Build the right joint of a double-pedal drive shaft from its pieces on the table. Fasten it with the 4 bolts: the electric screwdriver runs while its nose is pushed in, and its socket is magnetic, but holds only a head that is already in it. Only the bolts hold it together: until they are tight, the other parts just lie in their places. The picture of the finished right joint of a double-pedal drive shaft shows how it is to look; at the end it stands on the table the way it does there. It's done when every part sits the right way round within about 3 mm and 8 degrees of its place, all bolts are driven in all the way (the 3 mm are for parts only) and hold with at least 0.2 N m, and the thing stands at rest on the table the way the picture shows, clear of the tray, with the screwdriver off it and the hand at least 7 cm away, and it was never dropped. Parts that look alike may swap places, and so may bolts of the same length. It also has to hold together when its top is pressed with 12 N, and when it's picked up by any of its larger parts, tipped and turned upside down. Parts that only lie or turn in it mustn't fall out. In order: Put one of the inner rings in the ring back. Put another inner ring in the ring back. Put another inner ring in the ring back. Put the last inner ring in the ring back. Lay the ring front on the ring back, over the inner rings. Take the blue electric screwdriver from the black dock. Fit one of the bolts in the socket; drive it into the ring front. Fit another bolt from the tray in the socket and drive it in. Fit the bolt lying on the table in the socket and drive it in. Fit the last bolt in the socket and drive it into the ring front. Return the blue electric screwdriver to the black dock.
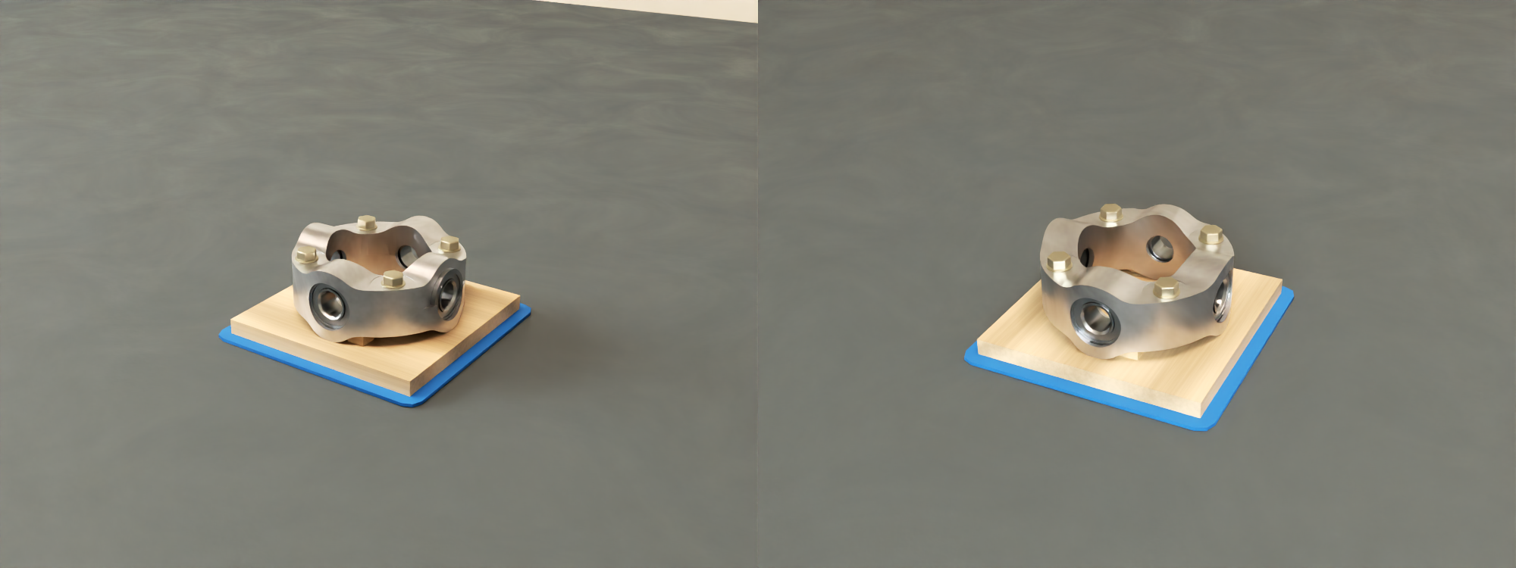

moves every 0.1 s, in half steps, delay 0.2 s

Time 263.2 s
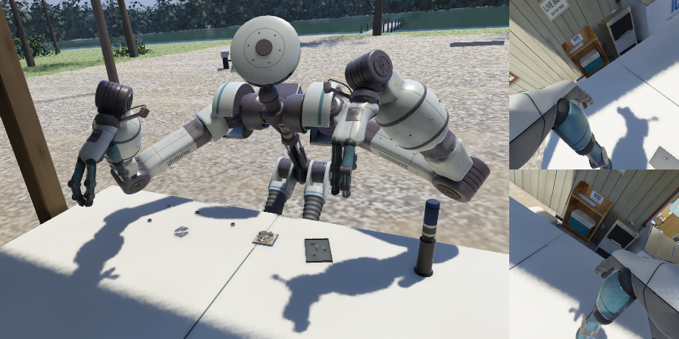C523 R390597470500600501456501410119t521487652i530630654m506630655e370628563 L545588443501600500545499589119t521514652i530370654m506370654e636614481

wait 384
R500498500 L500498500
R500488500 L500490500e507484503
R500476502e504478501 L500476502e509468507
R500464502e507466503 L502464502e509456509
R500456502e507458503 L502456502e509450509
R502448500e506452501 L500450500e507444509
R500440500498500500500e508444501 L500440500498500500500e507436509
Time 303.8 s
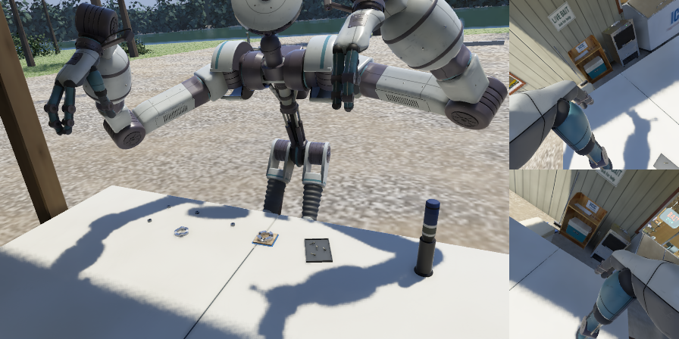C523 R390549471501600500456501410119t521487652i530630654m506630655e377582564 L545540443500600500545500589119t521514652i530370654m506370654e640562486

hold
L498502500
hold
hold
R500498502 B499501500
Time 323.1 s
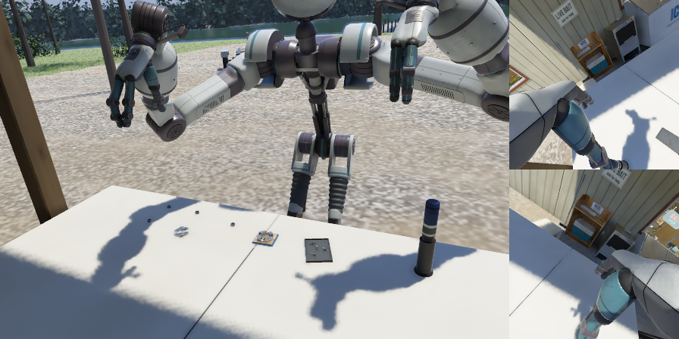C523 R422550480501600501456501410118t521486652i529630654m506621655e410581574 L577541452501600500545499589119t521514652i530370654m506370654e672562496

Rm502477460
hold
Rm500498492
Rm500500494
hold
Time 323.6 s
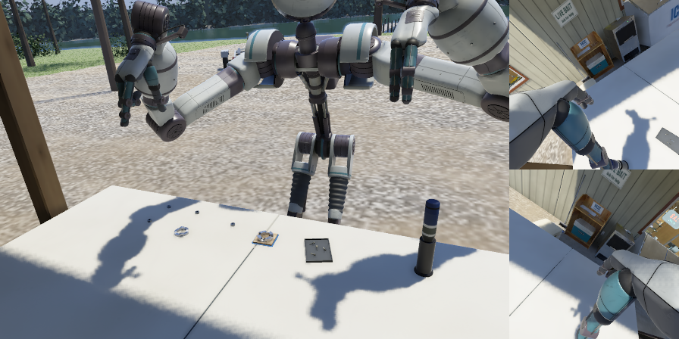C523 R422550480501600501456501410085t521486652i522629653m508554597e410581574 L577541452501600500545499589119t521514652i530370654m506370654e672562496

hold
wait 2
R500502500t500501500i499493502
R494514511t500504501i500488502e487504524
R485532524498502498500t500507501i500486501e470506555
R475550538497502494500t500509501i500488500e451504590
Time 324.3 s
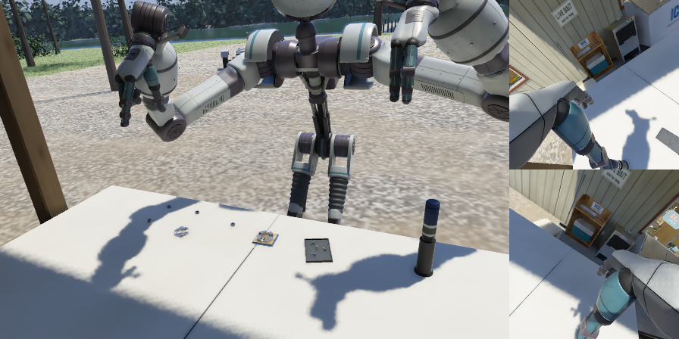C523 R422550480501600501456501410083t522487652i521626654m508555593e410581574 L577541452501600500545499589119t521514652i530370654m506370654e672562496

R469564549497502492500t500511501i500490500e439496620
R462570558497504492500t500511500i500490500e438488641
R461574563497504490500t500511500i500489494e454500638
R463578562495504491500t500511500i501489488
R465580560495504491500t500509498i502490484
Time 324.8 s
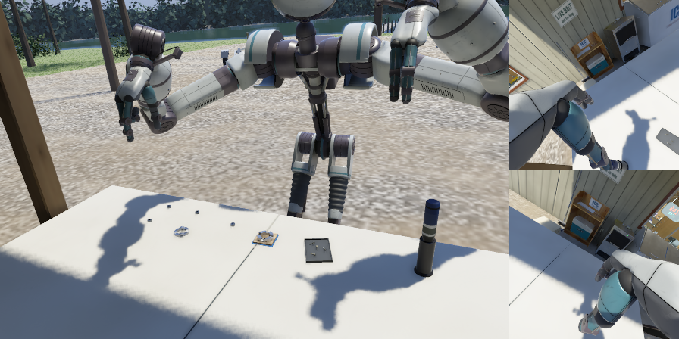C523 R414566492504600499453501412058t522502653i522606654m508555593e398581599 L577541452500600500545500589119t521514652i530370654m506370654e672562496

R460576557497504490500t501510492i503491487
R458576555497504492500t501511485i502491493
R460580555495504493500t502510482i502491497
R462582556495504493500t501509487i501494499
R464584554497504492500t501509494i501494500
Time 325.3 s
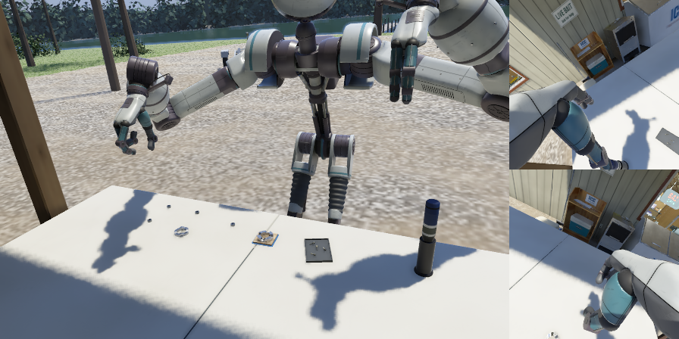C523 R403589508512599493450500414029t523521639i525587636m508555593e395588636 L577541452500600500545500589119t521514652i530370654m506370654e672562496

R465586550497504492500t500510498i500496500
R467586549495504493500
R467586551495504493500t500503500
R468586553495504493500t500501500
R470584553495504493500t500502500
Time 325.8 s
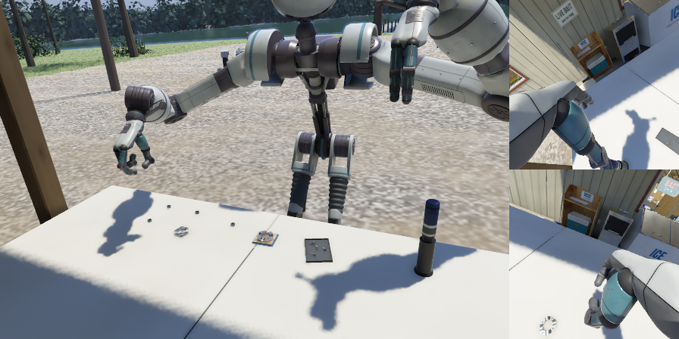C523 R394612522519598489447501415014t524533633i526581635m508555593e398588663 L577541452500600500545500589119t521514652i530370654m506370654e672562496

R471584551495504493500t500499500i500499500e526510567
R473584549497504492500t500502499i500496499m500500498
R473588549497504492500t501504498i501494498m501499496
R469584547495504495500t500502500i500501500m500500501e535522547
R469588547495504493500m500500502
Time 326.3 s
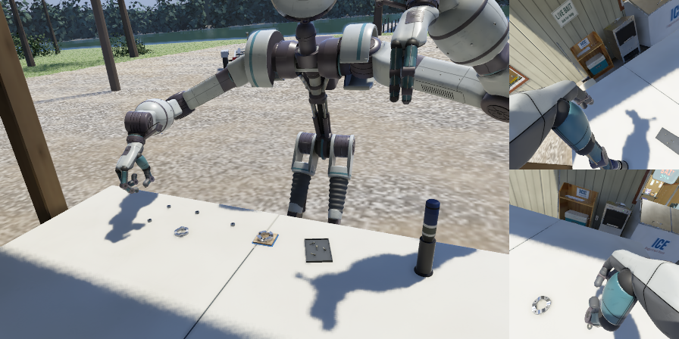C523 R387634536525595484444501417010t524535632i526578635m508554591e405590680 L577541452500600500545500589119t521514652i530370654m506370654e672563496

R468584543495506493500
R474578532495506495500
R485570520497502496500
R497554509
R510536499500502498500
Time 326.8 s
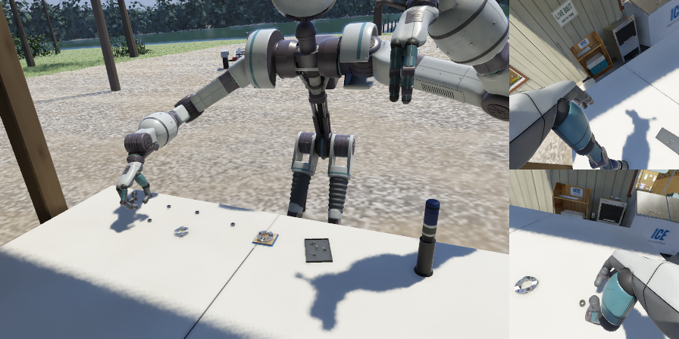C523 R380656545530593479441501419011t524536633i526581635m508554593e413597688 L577541452501600500545499589119t521514652i530370654m506370654e672562496

R511518494
hold
hold
hold
hold
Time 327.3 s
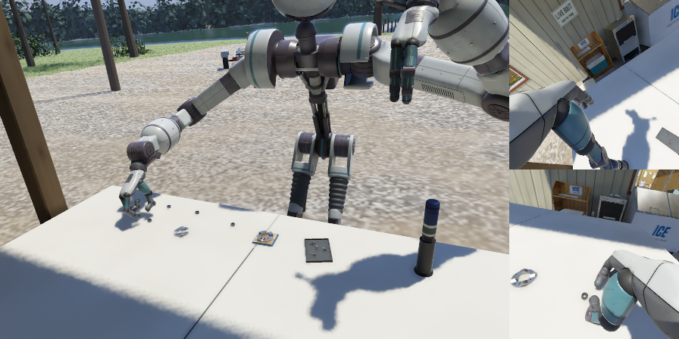C523 R381661545531593478441501420011t524536633i526581635m508554593e415600687 L577541452501600500545499589119t521514652i530370654m506370654e672562496

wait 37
R502502500
R506504497
R508506497
R508506497
R508506497
R507506495
R507508495
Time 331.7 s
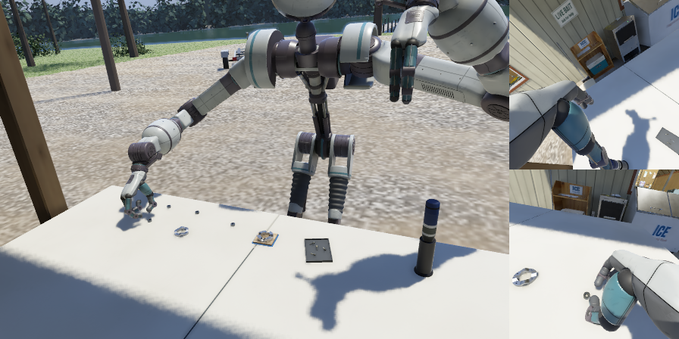C523 R383662544531593478441501420011t524536633i526581635m508554593e415601687 L577541452501600500545499589119t521514652i530370654m506370654e672562496

R507508495500500502500
R507508495
R507508495
R507508495
R507508495
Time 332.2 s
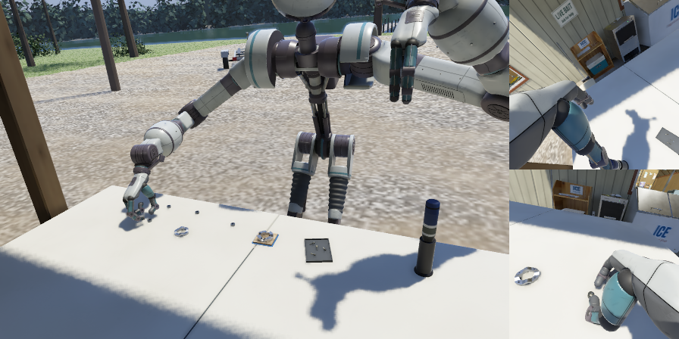C523 R385664543530593478441501420011t524536633i526581635m508554593e416604686 L577541452501600500545499589119t521514652i530370654m506370654e672562496

R506508497
R504510499
R502510500
R500508500
R500506500
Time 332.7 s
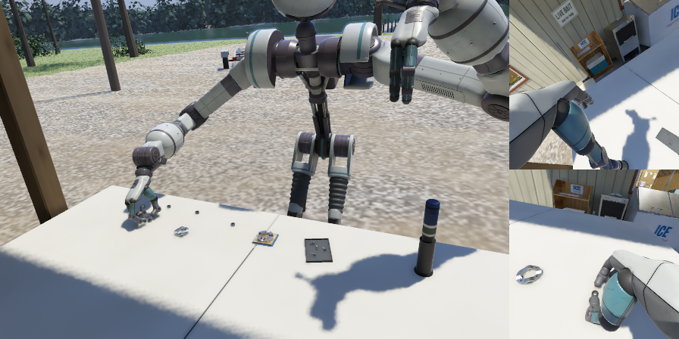C523 R386666542530593478441501420011t524536633i526581635m508554593e417605685 L577541452501600500545499589119t521514652i530370654m506370654e672562496

R500504502
R500502502
R500502500
R500504500
R500500500
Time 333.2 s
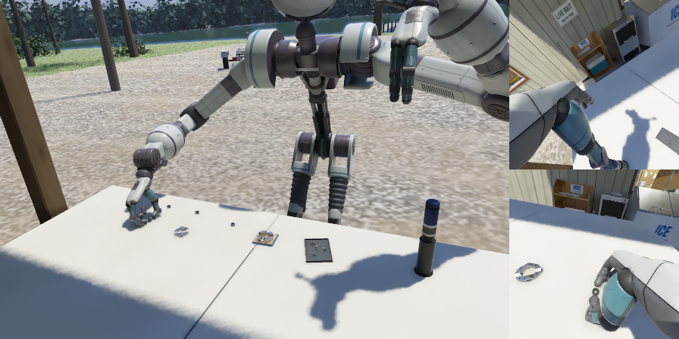C523 R386668542530593478441501420011t524536633i526581635m508554593e417606685 L577541452501600500545499589119t521514652i530370654m506370654e672562496

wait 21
Rt500502500i500498500
Ri500498499
Rt500504499i500496499m500500496
Rt501506498i501495498
Rm500500496
Rt500504499i500496499m500500496
Rt500503500i500497500m500500496
Rm500500496
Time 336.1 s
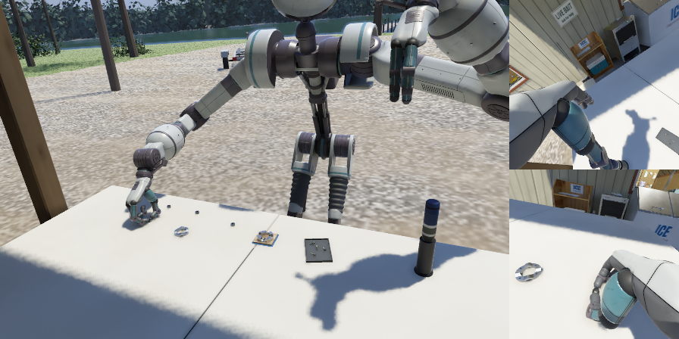C523 R386668542530593478441501420003t525542631i527575633m508554589e417606685 L577541452501600500545499589119t521514652i530370654m506370654e672562496

R500502500t500504499i501496499m500500496
Rm500500496
Rt500505499i501495499m500500496
Rm500501497
hold
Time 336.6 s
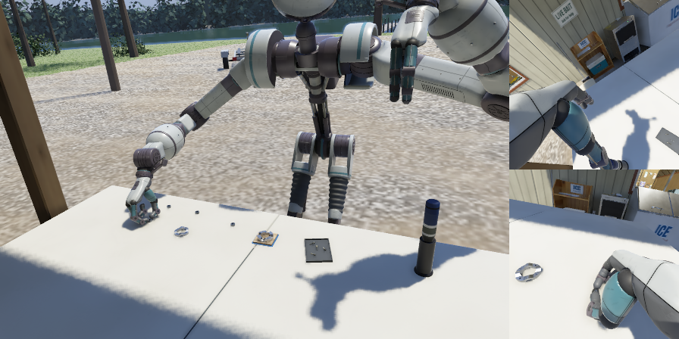C523 R386668542530593478441501420001t525543632i527574634m508554582e417606685 L577541452501600500545499589119t521514652i530370654m506370654e672562496

Rt500505498m500501499
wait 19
R502502500
R502500500
R504494499505498507500t501506498i501494498
R504490497520498525500
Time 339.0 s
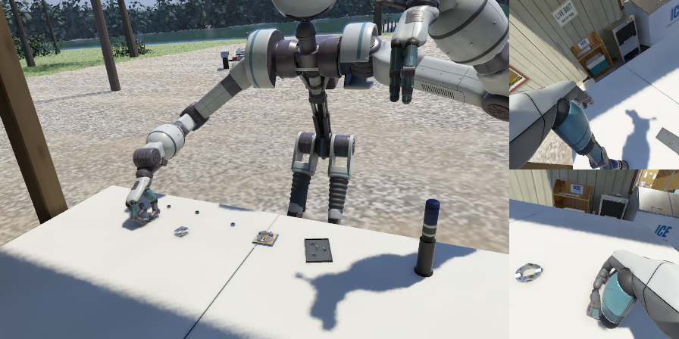C523 R386668542530593478440501420001t525543633i527574635m508556579e417606685 L577541452501600500545499589119t521514652i530370654m506370654e672562496

R503486495530500540500i501494497
R503486495533500546500
R505490495533500548500
R507494493535500547500
R509498493535500547500
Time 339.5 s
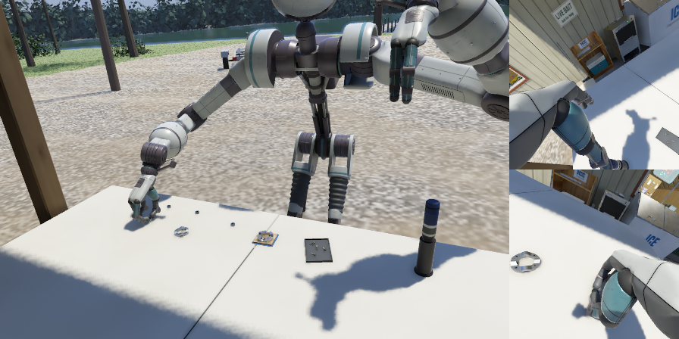C523 R386665543502600499441501419001t525544633i527574635m508556579e414607678 L577541452501600500545499589119t521514652i530370654m506370654e672562496

R507500493535500547500
R507502495535500547500
R507502495535500545500
R507504495535500545500
R507506495535500547500t501506497
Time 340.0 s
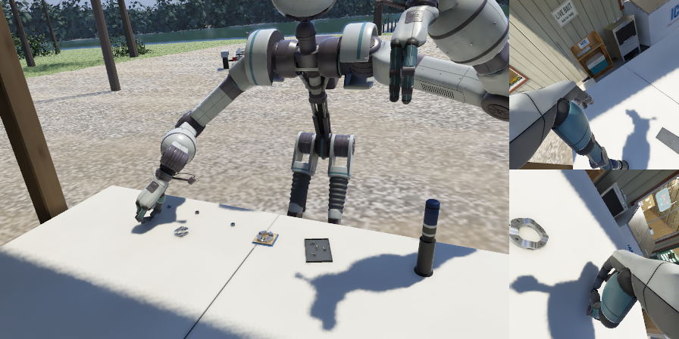C523 R386665543461588529440500420000t525544633i527573635m508556579e415615662 L577541452501600500545499589119t521514652i530370654m506370654e672562496

R505508495533500544500
R506510497528500538500
R504508497520500527500
R502506500512500512500
R500504500t500503499i500497499
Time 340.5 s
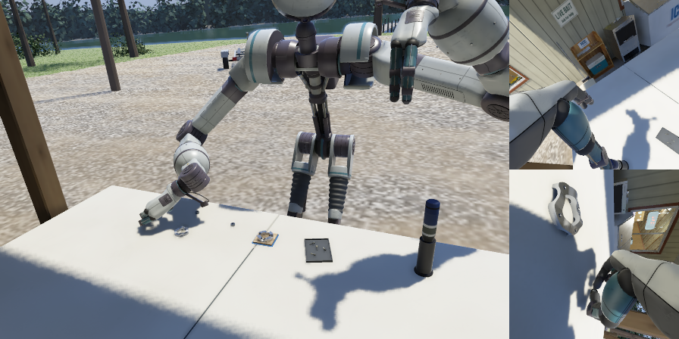C523 R386665543436559548440500420000t525544633i527573635m508556579e417621650 L577541452501600500545499589119t521514652i530370654m506370654e672562496

R500504500t500501500i500499500
R502502498t500499500i500501500
R502502498
R504494497t500498500i500502500
R507478493t500496500i500504500m500499505
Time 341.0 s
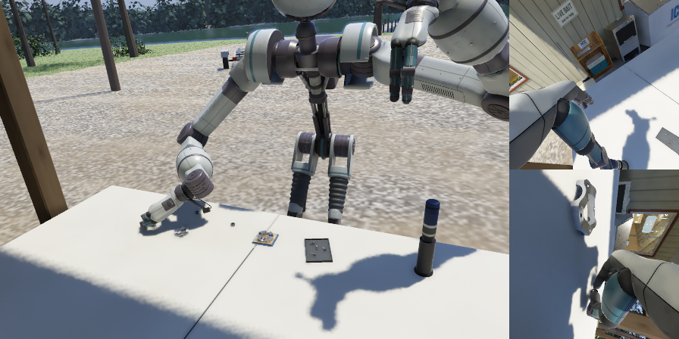C523 R386665542433553551440501420001t525544633i527574635m508556579e418622647 L577541452501600500545499589119t521514652i530370654m506370654e672562496

R513464490t500493500i499506500m500498509e492492489
R515462490m500498509
R511470492m500500507
R506486497500500500500m500501505
Rm500501504
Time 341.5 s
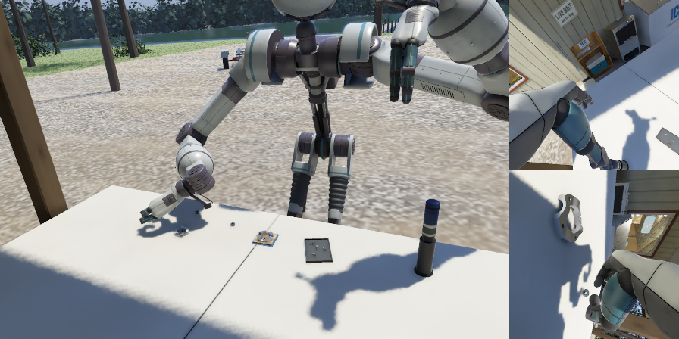C523 R389658540432553551440501420010t525537633i526580635m508553588e417621645 L577541452501600500545499589119t521514652i530370654m506370654e672562496

hold
hold
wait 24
Rt500497504i499505506
Rt500485515i497518516
Rt501468520i496536519
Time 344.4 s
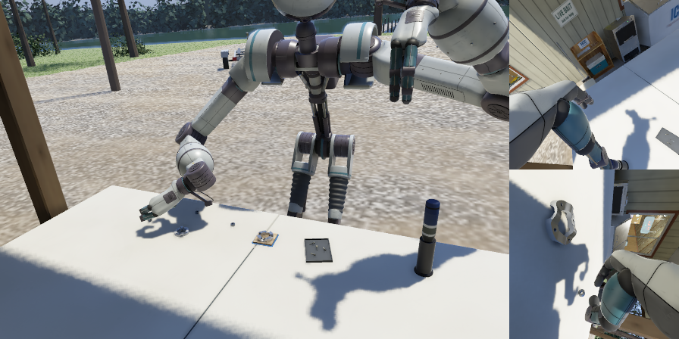C523 R389657540432553551440501420011t525536633i526581635m508554593e417621645 L577541452501600500545499589119t521514652i530370654m506370654e672562496

Rt498461514i497541510
Rt498469505i499526502
Rt497481499i500512498
hold
Rt499496499i500502499
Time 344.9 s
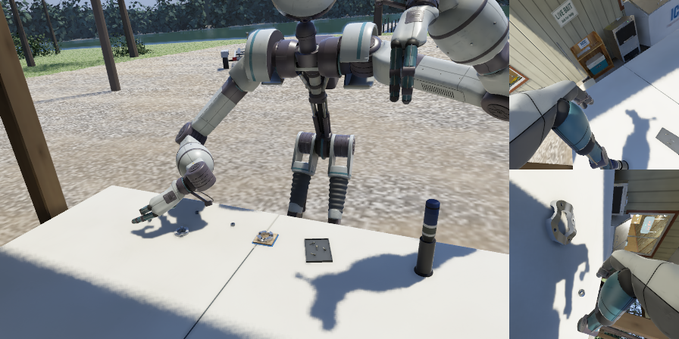C523 R389657540432553551440501420078t523492653i522627654m508555593e417621645 L577541452501600500545499589119t521514652i530370654m506370654e672562496

hold
hold
hold
hold
hold
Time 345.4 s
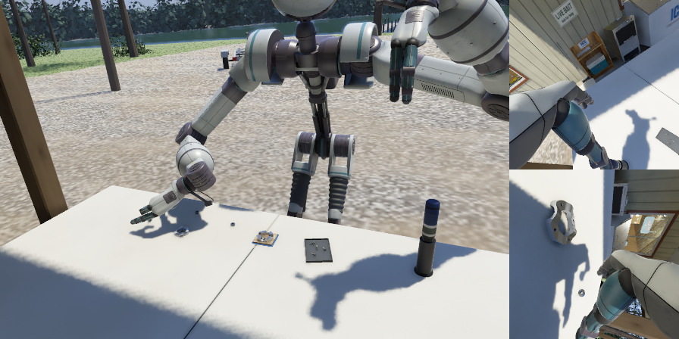C523 R389657540432553551440501420085t522486652i522629652m508555593e417621645 L577541452501600500545499589119t521514652i530370654m506370654e672562496

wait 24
Rt500501500i500493502
R498498502490496485500t500504501i500488502
R495494507475490467500t500507501i500486502
R491488509465488459500t500509501i500488500
R491488509465486457500t500511500i500490500e473446587
R491490509469480456500t500511500i500490500
R491492507473474457500t500511500i500489500
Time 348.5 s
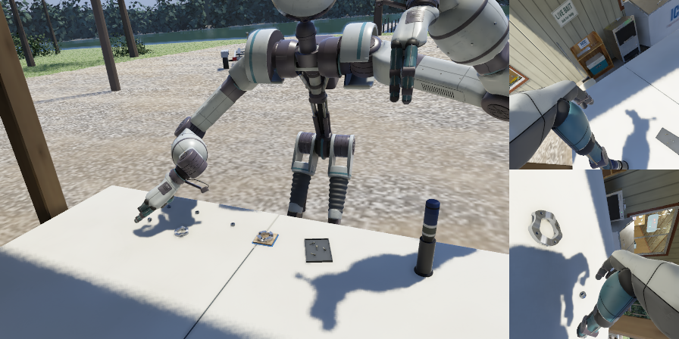C523 R389657541446578532447499415065t522497653i522611654m508555593e413614659 L577541452500600500545500589119t521514652i530370654m506370654e672562496

R491492507476466459500t500511500i500489500
R491494509478462459500t500511500i500489500
R491494507482458462500t499511500i500489500
R493494505489454467500t500511500i501489500
R492496503492454475500t500510500i501489500
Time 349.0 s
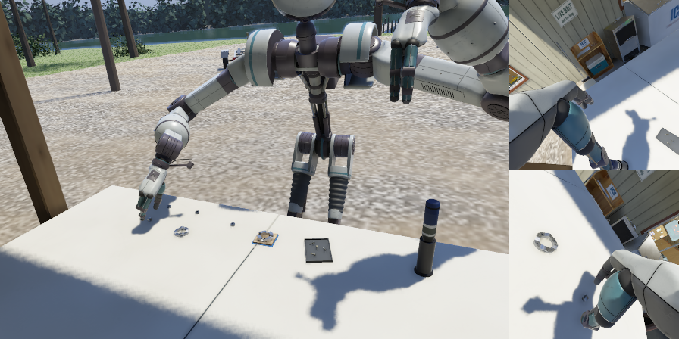C523 R388656541473596503475496403040t522514653i522594655m508555593e404589679 L577541452500600500545500589119t521514652i530370654m506370654e672562496

R490496501495458481500t500510500i500495500
R490498501497462482500t500510500i500496500
R490496503498462484500t500505500i500499500
R492498503498460484500t500501499i501494499m500500499
R494498503500456488500t500504499i501491499m500500496
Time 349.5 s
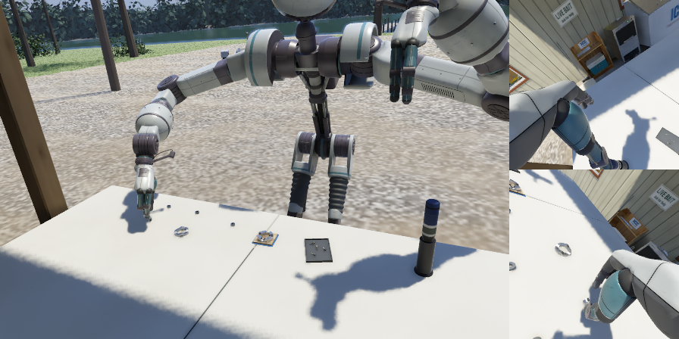C523 R387655541490599494509495401021t521528653i523585655m508554593e397571679 L577541452501600500545499589119t521514652i530370654m506370654e672562496

R496500501500448490500t501508499i502489498
R496498499501444492500t501508499m500500496
R497498496503442493500t500506499i500497499m500500496
R497502496503448495500t499498501i498510502m500500503
R498512498503464495500m500500503
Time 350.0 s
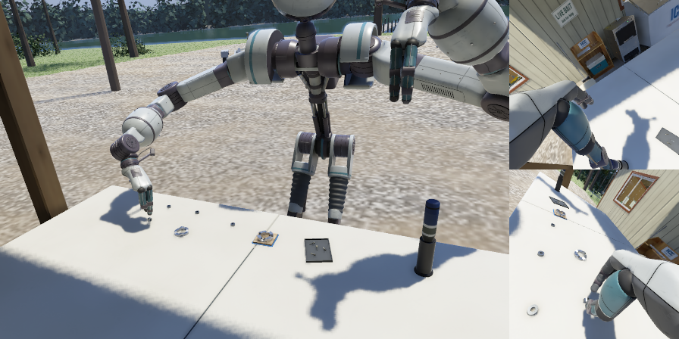C523 R387655542502600492552492415008t522536652i525573653m508555588e397577674 L577541452501600500545499589119t521514652i530370654m506370654e672562496

R500516500504478497500
Rm500500503
hold
hold
hold
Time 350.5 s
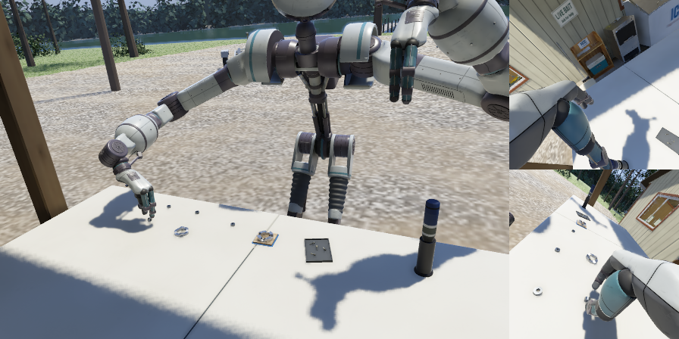C523 R386657542506600494570492429016t521533653i523583655m509554592e398587664 L577541452501600500545499589119t521514652i530370654m506370654e672562496

hold
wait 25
R500504500
R498512500
R498518500
R498520500
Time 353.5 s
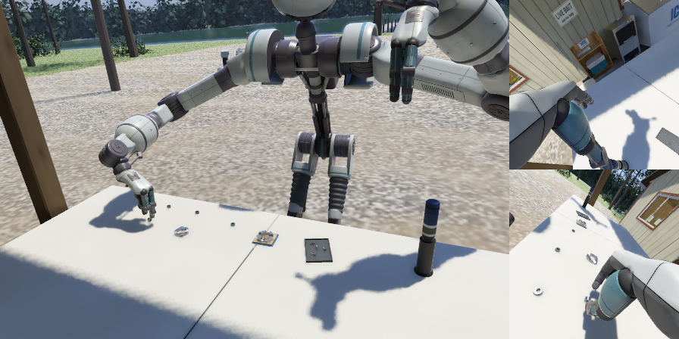C523 R386658542505600494570492429016t521533653i523584655m509554593e398588664 L577541452501600500545499589119t521514652i530370654m506370654e672562496

R498518500
R498514500
R500508500t500503500i500497500
R500506500t500506500i501494500
hold
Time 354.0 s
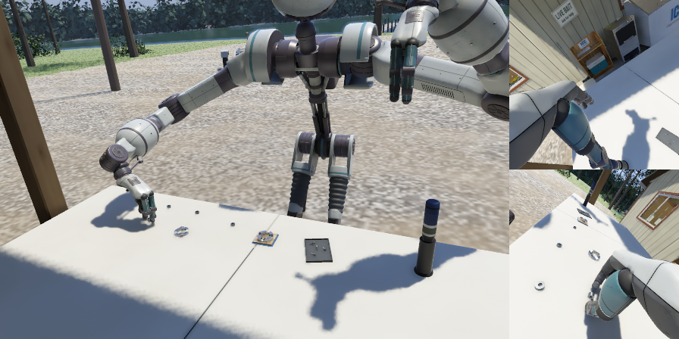C523 R386662542506600494570492429015t521533653i523583655m509554593e399590663 L577541452501600500545499589119t521514652i530370654m506370654e672562496

Rt500505500i501494500
Rt500505500i501495500
Ri500495500
Rt500505500i500495500
Rt500505500i500495500
